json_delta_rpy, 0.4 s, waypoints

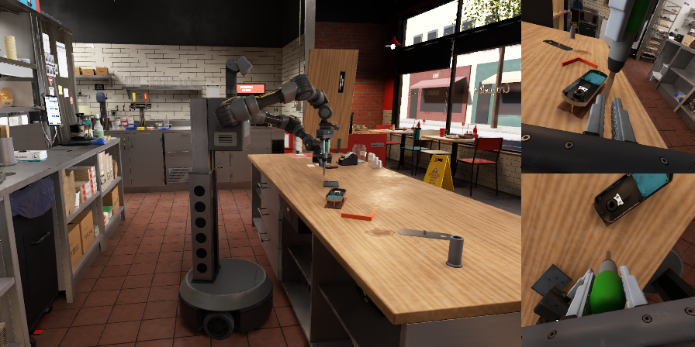R 564 -1 1010, 2 -1 -100, -60 -80 0, 35. L 562 54 925, 0 -97 -23, -100 -1 3, 11. Base. Camera 375 -1977 1272, -8 98 -19, 100 8 0

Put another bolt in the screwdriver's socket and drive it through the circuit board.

{"right": {"position": {"x": -0.3, "y": 0.0, "z": 1.0}, "grip": 0.00}, "left": {"position": {"x": 11.2, "y": 1.4, "z": -14.4}, "rotation": {"roll": 7.8, "pitch": 23.2, "yaw": 9.3}}}
